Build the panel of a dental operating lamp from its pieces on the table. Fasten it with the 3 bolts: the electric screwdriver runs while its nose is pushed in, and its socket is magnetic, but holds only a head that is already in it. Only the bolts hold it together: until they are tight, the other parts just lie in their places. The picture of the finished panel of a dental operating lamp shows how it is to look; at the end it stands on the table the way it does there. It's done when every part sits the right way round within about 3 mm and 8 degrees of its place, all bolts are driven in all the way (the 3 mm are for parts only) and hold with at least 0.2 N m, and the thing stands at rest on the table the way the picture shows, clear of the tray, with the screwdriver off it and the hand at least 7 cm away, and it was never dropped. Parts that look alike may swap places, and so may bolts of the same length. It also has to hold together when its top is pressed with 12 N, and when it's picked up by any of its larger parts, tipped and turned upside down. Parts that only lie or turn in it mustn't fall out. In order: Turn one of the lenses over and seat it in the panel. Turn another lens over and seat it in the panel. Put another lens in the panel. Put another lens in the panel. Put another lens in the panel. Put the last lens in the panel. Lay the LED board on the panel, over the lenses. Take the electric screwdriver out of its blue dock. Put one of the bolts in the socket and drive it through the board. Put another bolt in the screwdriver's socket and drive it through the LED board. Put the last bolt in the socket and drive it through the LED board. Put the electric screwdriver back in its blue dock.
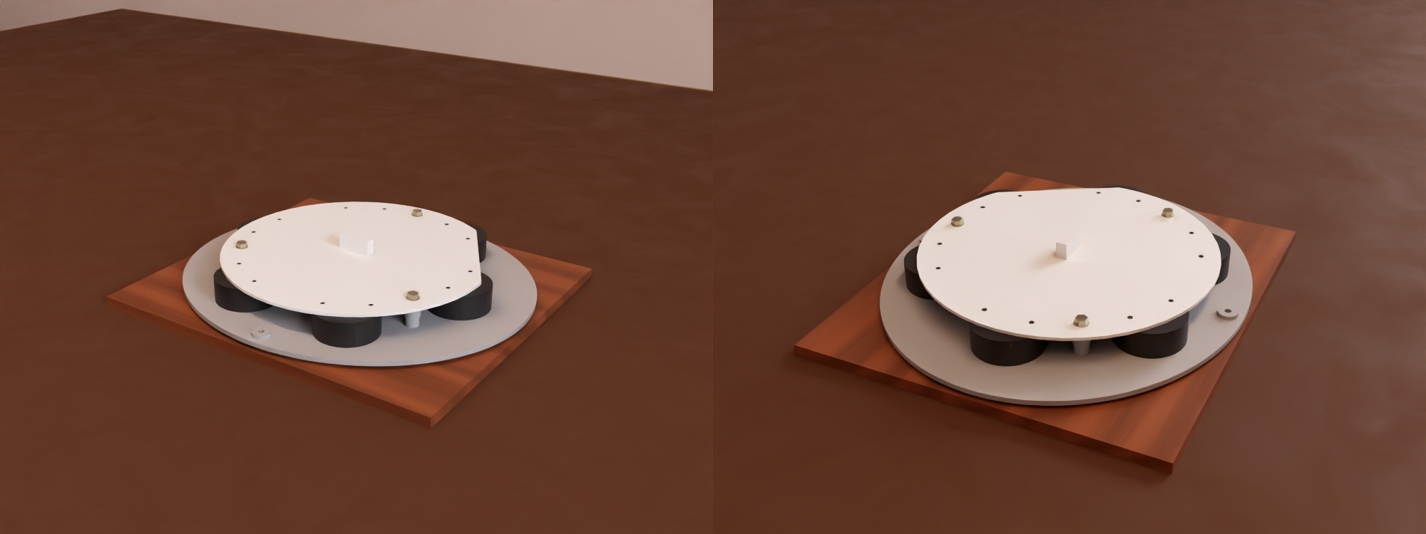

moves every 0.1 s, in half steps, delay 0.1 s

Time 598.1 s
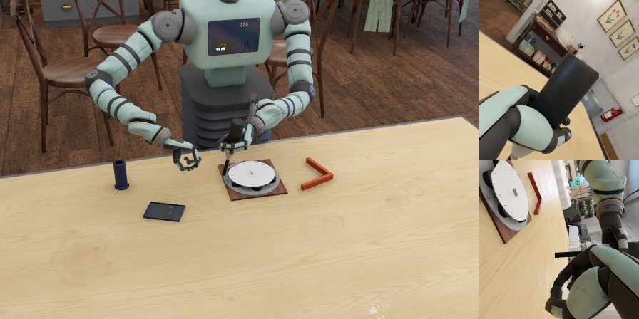C532 R470726594531582452595477522000t514533591i516544591m506536559e390689666 L491700590405504469469473591000t512463602i519450603m504458603e559706690

R544508510479472496500
R540514511479474496500
R535520511479474496500
R532526511479474496500
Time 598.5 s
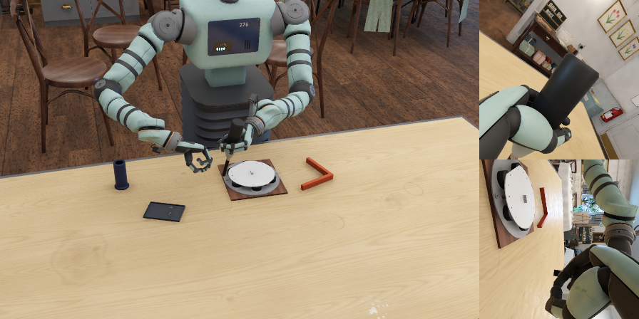C532 R480729596544573448587480545000t514533591i516544591m506536559e397696665 L490700590405504469469473591000t512463602i519450603m504458603e558706690

R530532507477474498500
R530536507478474499500
R531536509480474498500t501501499
R529534508479474496500
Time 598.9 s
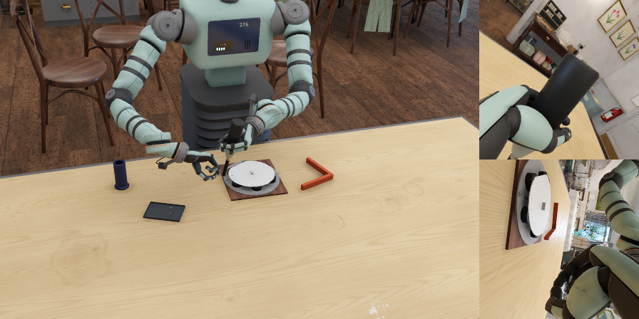C532 R487736598557563447575487565000t514533591i516544591m506536559e406704665 L490700590405504469469473591000t512463602i519450603m504458603e558706690

R524530509480476498500
R519526507485482498500
R517522504487486498500t500501500
R514516503491488501500 L500494504
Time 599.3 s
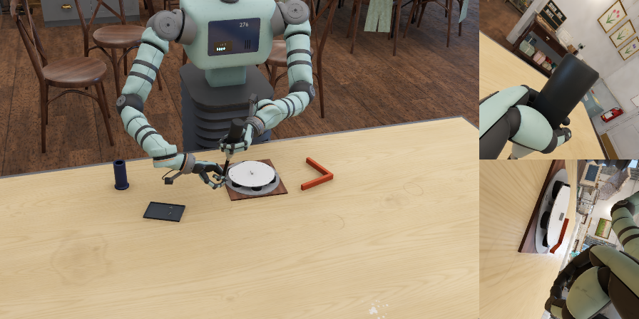C532 R493743599568554450562495578000t515533590i516544592m506536559e414708664 L491700590405504469469473591000t512463602i519450603m504458603e558706690

R509508504494492501500
R505504504496496500500 Lt500491497
hold
R502496503
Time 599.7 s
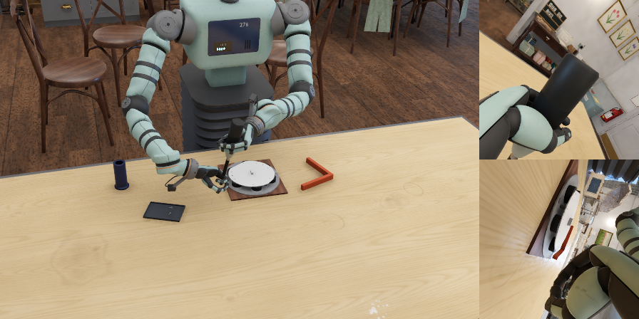C532 R495746599571551452557499582000t515533590i516544592m506536559e418708663 L490700591405504469469473591000t512463602i519450603m504458603e558706690

hold
hold
Ri500498499
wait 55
L502496503
L505502504
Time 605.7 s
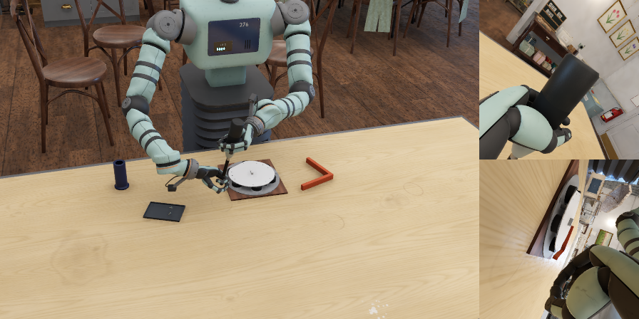C532 R495747599571551452557499582000t515533591i516544592m506536559e418709663 L490700591405504469469473591000t512464603i519450603m504458603e558706690

L509510504500500500500
L513516506i499504499
L514520508
L511520507
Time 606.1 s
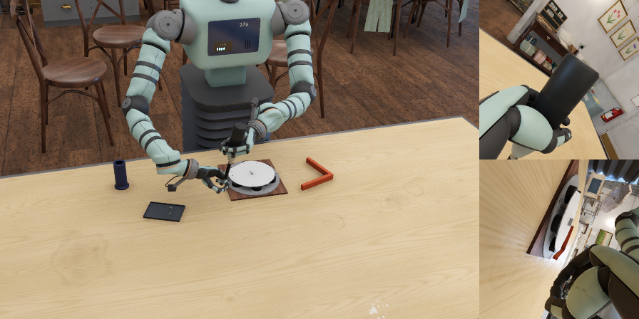C532 R495747599571551452557499582000t515533591i516544592m506536559e418708663 L492704591405504469469473591000t512464603i519450603m504458603e560707691

L506518506
L500510504
L499502503
L500498504
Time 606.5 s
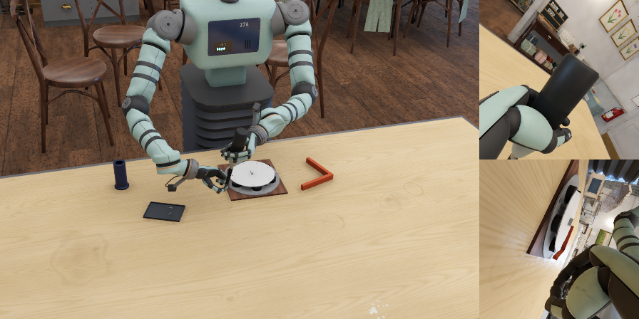C532 R495747599571551452557499582000t515533591i516544592m506536559e418709663 L493708591405504469469473591000t512464603i519451603m504458603e561708692

L500496504
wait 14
Li500503499
hold
hold
Li500502500
Lm501504497
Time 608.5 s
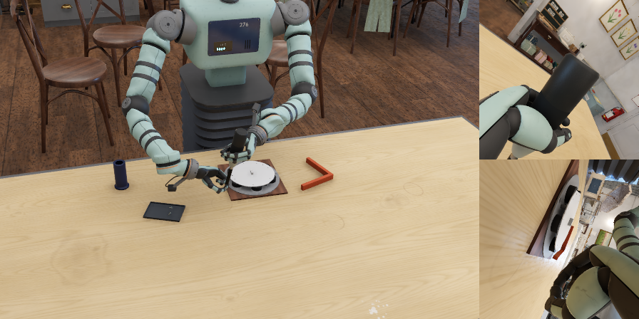C532 R495747599571551452557499582000t515533591i516544592m506536559e418709663 L493708591405504469469473591000t512464603i519451603m504458603e561708692

hold
Lm500504498
hold
Rt499501499
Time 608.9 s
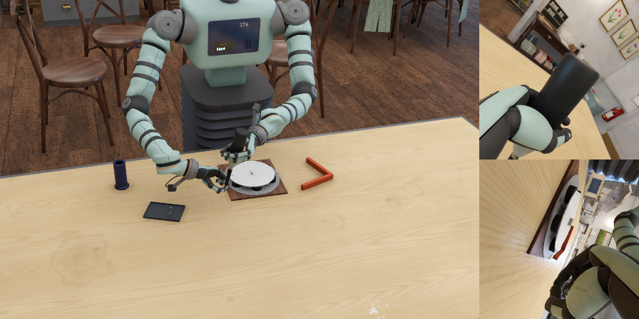C532 R495747599571551452557499582000t515533591i516544592m506536559e418709663 L493708591405504469469473591000t512464603i519450603m505458603e561708692

hold
hold
Li500504499
Rt500501500i500499499
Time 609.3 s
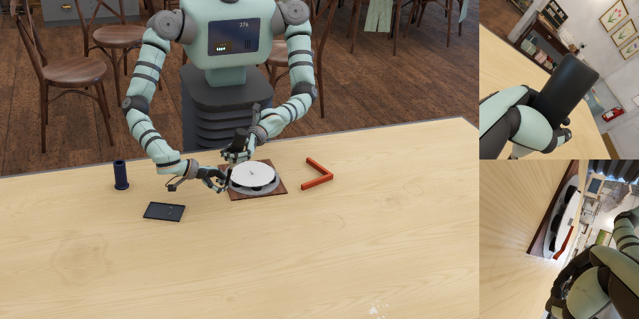C532 R495747599571551452557499582000t514533590i516544592m506536559e418709663 L493708591405504469469473591000t512464603i519450603m504458603e561708692

hold
Li499503499
hold
hold
hold
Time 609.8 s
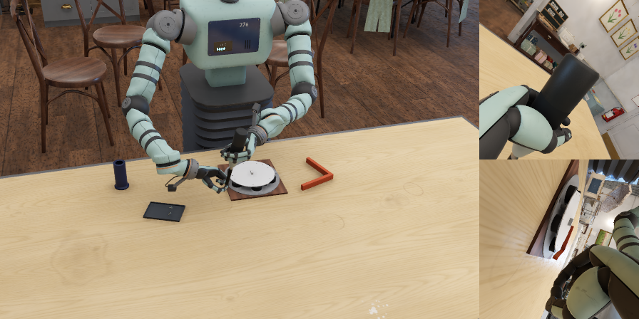C532 R495747599571551452557499582000t514533590i516544591m506536559e418709663 L493708591405504469469473591000t512464603i519451603m504458603e561708692

hold
hold
hold
hold
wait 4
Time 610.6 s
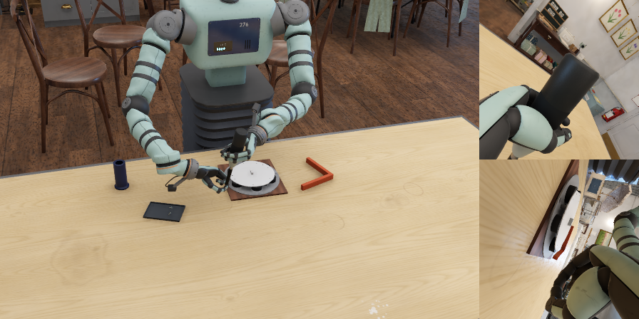C532 R495747599571551452557499582000t514533591i516544591m506536559e418709663 L493708591405504469469473591000t512464603i519451603m504458603e561708692

hold
hold
hold
hold
hold
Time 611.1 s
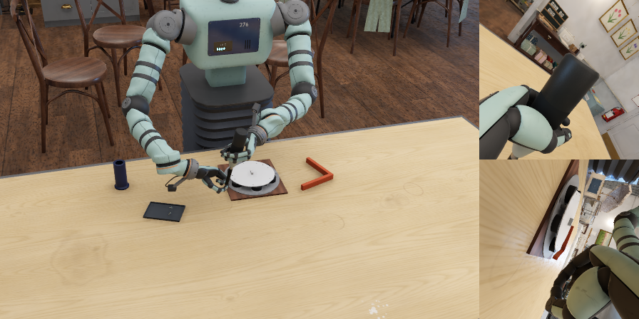C532 R495747599571551452557499582000t514533591i516544591m506536559e418709663 L493708591405504469469473591000t512463602i519451603m504458603e561708692

hold
hold
hold
hold
hold
hold
Lt500490496
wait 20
Rt501501500
hold
hold
Rt500501499
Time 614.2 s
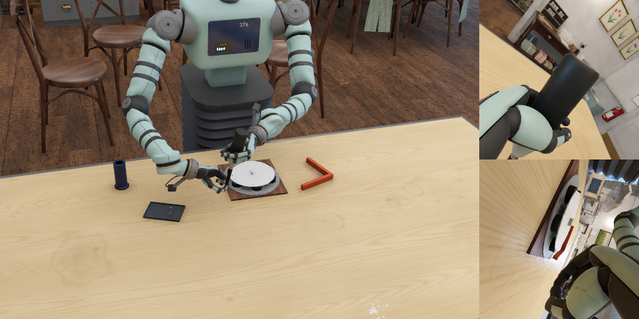C532 R495747599571551452557499582000t515533591i516544591m506536559e418709663 L493708591405504469469473591000t512463602i519451603m504458603e561708692

hold
Ri500499500
hold
hold
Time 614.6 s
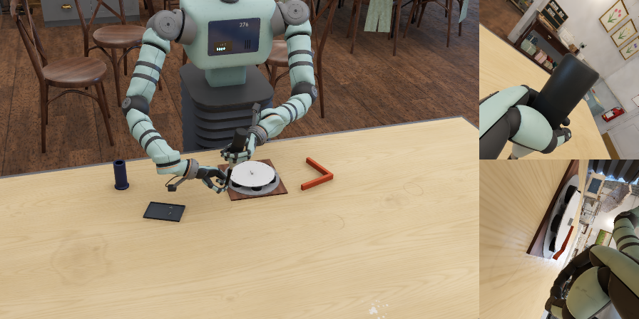C532 R495747599571551452557499582000t515533590i516544591m506536559e418709663 L493708591405504469469473591000t512463602i519451603m504458603e561708692

hold
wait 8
Li500503499
hold
Ri500498499 Lm500503499
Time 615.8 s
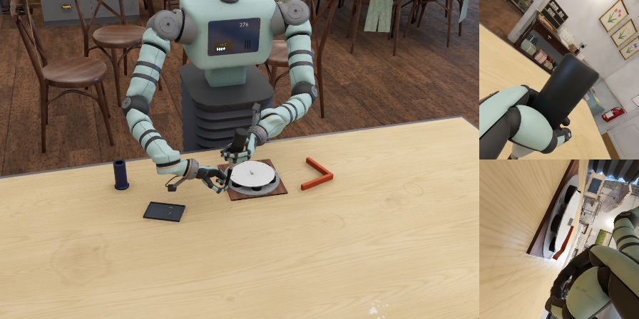C532 R495747599571551452557499582000t515533590i516544592m506536559e418709663 L493708591405504469469473591000t512463602i519451603m504458603e561708692

hold
hold
Lm500504498
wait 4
Lt501491497
hold
hold
hold
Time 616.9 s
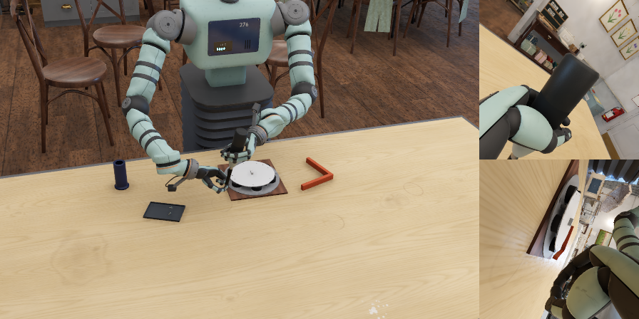C532 R495747599571551452557499582000t515533590i516544592m506536559e418709663 L493708591405504469469473591000t512463602i519450603m504458603e561708692

hold
hold
hold
hold
hold
hold
Lt500490496
hold
hold
hold
hold
hold
hold
hold
hold
hold
hold
hold
hold
hold
hold
Lt501491497
hold
hold
hold
Lm500504498
hold
hold
Lt500490496
hold
hold
hold
hold
hold
hold
hold
hold
hold
hold
hold
hold
Li499502500
hold
hold
Li500503499
Li500504499
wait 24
Lt500491497
hold
hold
hold
hold
hold
hold
hold
hold
Lt501490496
hold
hold
hold
hold
Lt500491497
hold
hold
hold
hold
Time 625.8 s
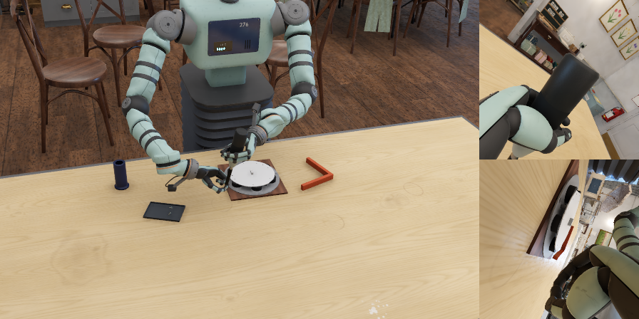C532 R495747599571551452557499582000t515533590i516544592m506536559e418709663 L493708591405504469469473591000t512463602i519451603m504458603e561708692

hold
hold
hold
hold
hold
hold
hold
hold
hold
Lt501490496
hold
hold
hold
Lt500491497
hold
hold
hold
hold
hold
hold
hold
hold
hold
hold
hold
Lt501490496
hold
hold
hold
Lt500491497
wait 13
Lt501490496
hold
hold
hold
Lt500491497
hold
hold
hold
hold
hold
hold
hold
hold
Lm500503499
hold
hold
Lm500504498
hold
hold
hold
R501490502 Lt501490496
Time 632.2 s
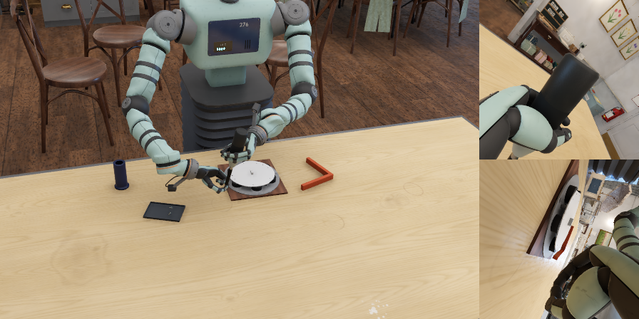C532 R495747599571551452557499582000t515533590i516544592m506536559e418709663 L493708591405504469469473591000t512464603i519451603m504458603e561708692

R501484497
R501480494
R503478493e500484486
R502480496
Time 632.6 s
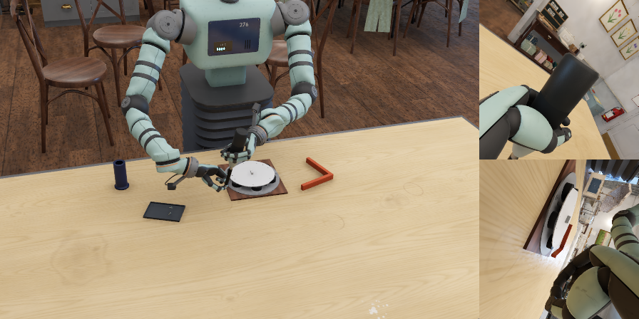C532 R495744598571551452557499582000t515533590i516544592m506536559e418708662 L493708591405504469469473591000t512463602i519451603m504458603e561708692

R500484500 Lt500491497
R502488503
R504490502
hold
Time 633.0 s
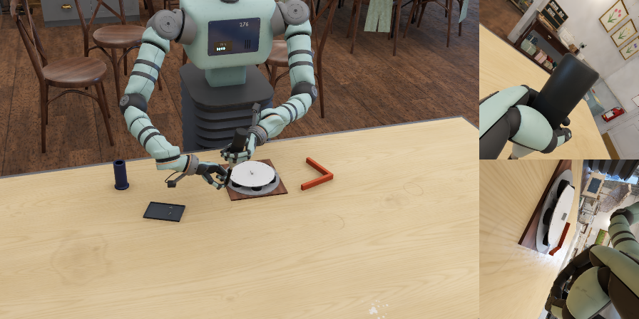C532 R496741598571551452557500582000t515533590i516544592m506536559e417706661 L493708591405504469469473591000t512464603i519451603m504458603e561708692

hold
hold
L500496504500500500500
hold
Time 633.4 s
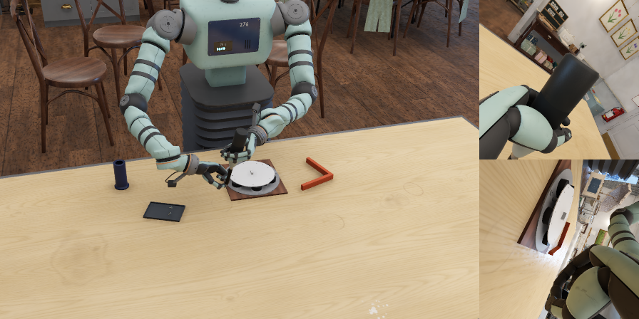C532 R496741597571551452557500582000t515533590i516544592m506536559e417705661 L493708591405504469469473591000t512464603i519451603m504458603e561708692

hold
R501494502 L502494503
hold
R504496502
R505496504
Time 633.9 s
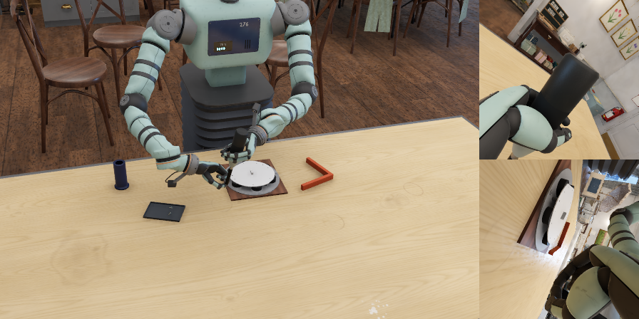C532 R496741597571551452557499582000t515533590i516544592m506536559e417705661 L493708591405504469469472591000t512464603i519451603m504458603e561708692

R503494508
hold
R499494506
R498492504
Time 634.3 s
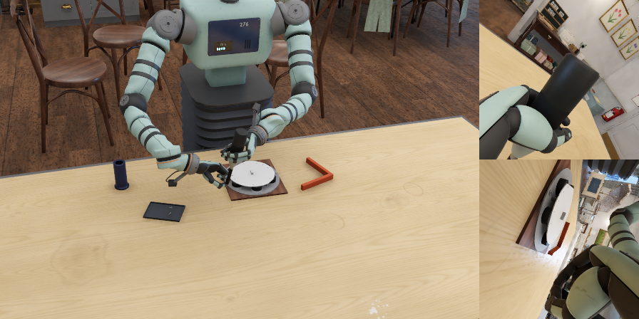C532 R496741598571551451557500582000t515533590i516544592m506536559e417706661 L493708591405504469469473591000t512464603i519451603m504458603e561708692

R498494501
R502496499 Lt500490496
Rt500501500
R503496501
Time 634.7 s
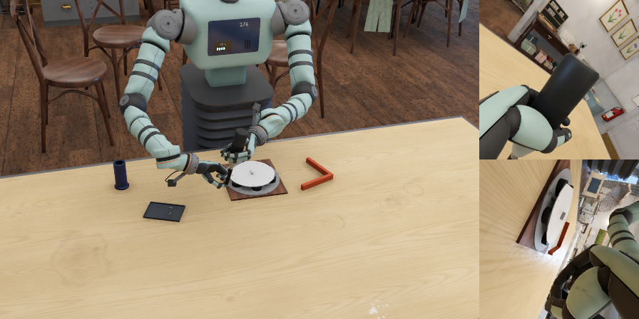C532 R496741597571551452557499582000t515533590i516544592m506536559e417705661 L493708591405504469469472591000t512464602i519451603m504458603e561708692

hold
R503494505
hold
R500494504
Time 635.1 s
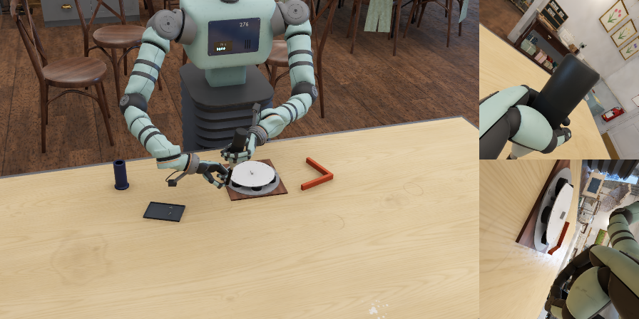C532 R496740597571551452557499582000t515533591i516544592m506536559e417705661 L493708591405504469469473591000t512463602i519451603m504458603e561708692

hold
hold
R501498502t500502499
R499502503
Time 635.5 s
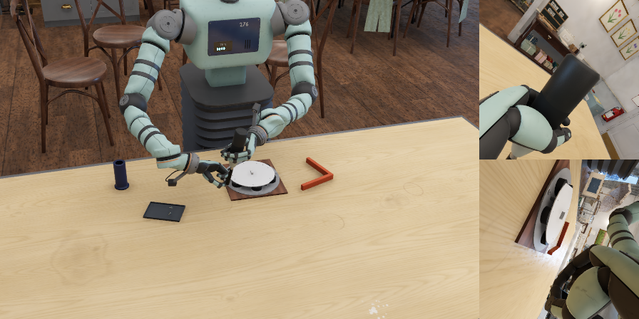C532 R496740598571551451557500582000t515533591i516543591m506536559e417705661 L493708591405504469469473591000t512463602i519451603m504458603e561708692

R499508506 L500492504
R499514506 L499488503
R499518510 L497480502
R501520516 L495472503
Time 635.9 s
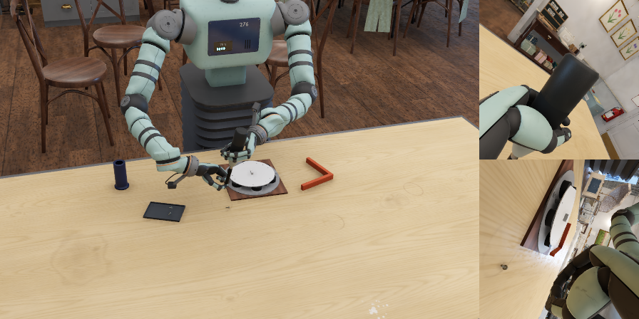C532 R496743598571551452556499583000t515534590i516543591m506536559e418706661 L493707591405504469469473591000t512463602i519451603m504458603e561708692

R501514513 L494466501
L493462500
L493468500
R502496503 L496476500
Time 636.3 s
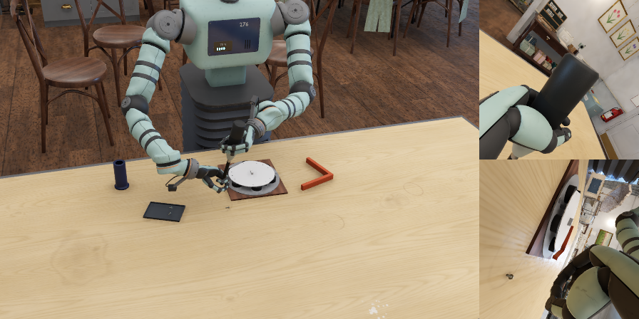C532 R495746600571551451557500582000t515534590i516543591m506536559e418708663 L491701591405504469469473591000t512463602i519451603m504458603e559707691

hold
L500492504
hold
L502494503
hold
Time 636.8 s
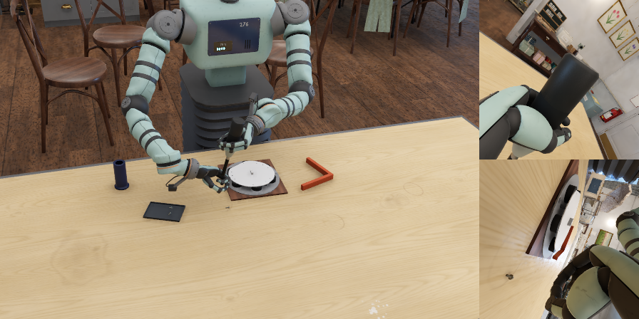C532 R496746600571551452557499582000t515534590i516543591m506536559e418708663 L491699590405503469469473591000t512463602i519451603m504458603e558706690

Lt501491497
hold
hold
hold
hold
hold
hold
hold
hold
hold
hold
hold
hold
hold
hold
hold
hold
hold
hold
hold
hold
hold
hold
hold
hold
hold
hold
hold
hold
Lt500490496
hold
hold
Lt500491497
hold
hold
hold
hold
hold
hold
hold
hold
hold
hold
hold
hold
hold
hold
hold
hold
hold
hold
hold
hold
hold
Lt501490496
hold
hold
hold
Lt500491497
hold
hold
hold
hold
hold
hold
hold
hold
hold
hold
hold
hold
hold
hold
hold
hold
hold
hold
hold
hold
hold
hold
hold
hold
hold
hold
hold
hold
hold
hold
hold
hold
hold
hold
hold
hold
hold
hold
hold
hold
hold
hold
hold
hold
hold
hold
hold
hold
hold
hold
hold
hold
hold
hold
hold
hold
hold
hold
Lm500503499
hold
hold
Lm500504498
hold
hold
hold
Lt501490496
hold
hold
hold
hold
Lt500491497
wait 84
Li500503499
hold
hold
hold
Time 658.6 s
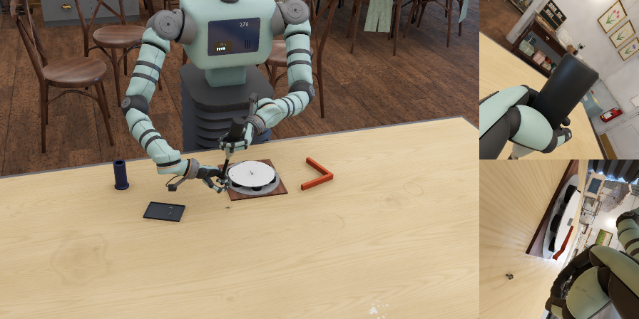C532 R496746600571551452557499582000t515534590i516543591m506536559e418708663 L491699590405503469469473591000t512464603i520451603m505458603e558706690

Li499502500
R500488504t501504498i501496498 L502488503
R500480504t501508496i501493496m500500498 L504478502
R500466504t501510494i502491494m500500497 L518470506501498497500e522488494
R502448503502502499500i501492495 L533468512498496497500e542490495
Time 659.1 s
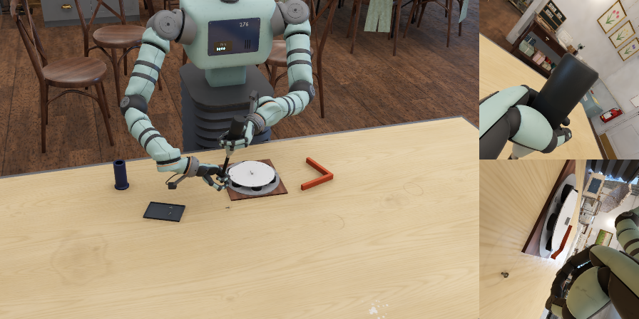C532 R496744600571551451557499582000t515535590i518542591m506536558e417708663 L491697590405504469469472591000t512464603i519450603m505458603e558706690

R504438502508510497500t501509495m500500497 L551476522497496495500e558496506
R506436501511516495500t502509495i501491495 L568488531497494495500i500504499e566506520
R504436502515522493500t502507496i501494496m500500499 L580496538496492493500
R500436504519526493500t502503498i501498498m500500504 L585500542496490490500
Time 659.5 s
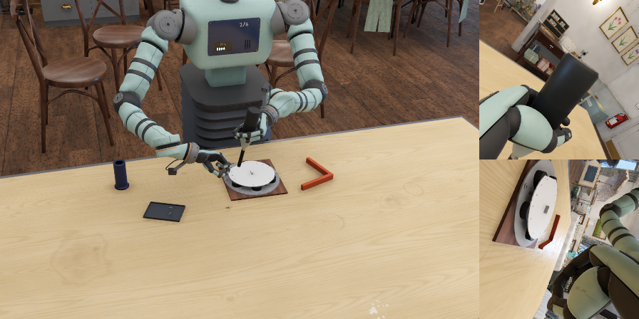C532 R496729599566553448566491575000t514535590i517542591m506536555e410704663 L506694596407507463462476590000t512464603i519450603m505458603e573708695

R500436504519528493500t501497500i499505500m500500505 L586502543496490490500i500503499
R501434502521528492500t500499501i498504501m500500505 L583504543495492491500e561512549
R503436501521528492500t501496501i499505501m500500504 L586504543495492491500
R504438502519530493500t500498500i499503500e471466492 L589504546495492491500
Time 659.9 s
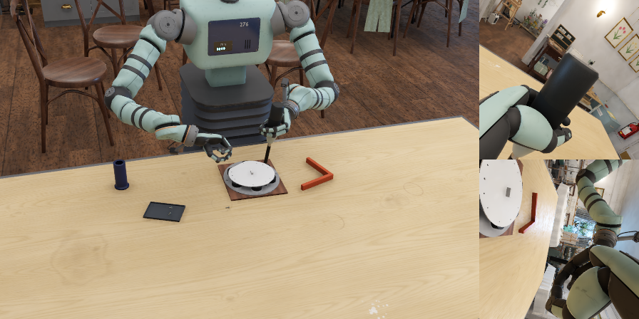C532 R496716599557559443580477556000t514533591i516546592m506536561e403699663 L525695605411512456454482587000t512464603i520451603m505458603e585712706

R503438505520530490500t500497500i499503500 L589506546495490491500
R502436503520528490500 L588508544495490491500
R501436502521528492500 L586508543496492490500
R499438503521528492500t500498500i500501500 L583510543496492490500e552488562
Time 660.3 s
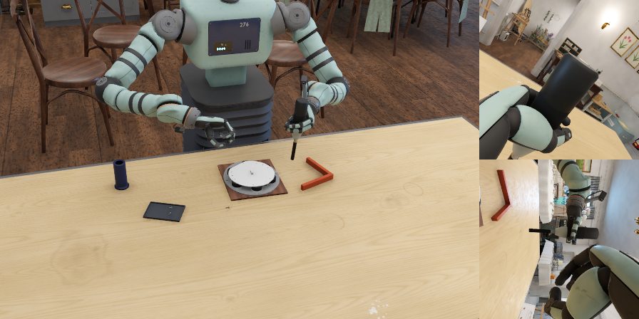C532 R496704599548565441587466535000t514531591i515549592m506536562e398692661 L542698613415515449447487584000t512464603i520451603m505458603e594713717

R499438503521530492500 L580512538496490493500t501490496
R499438503522530494500i500501500 L575512534496492493500
R498442501522528494500i500501500 L556510526496494493500
R496448498521530492500 L537506517
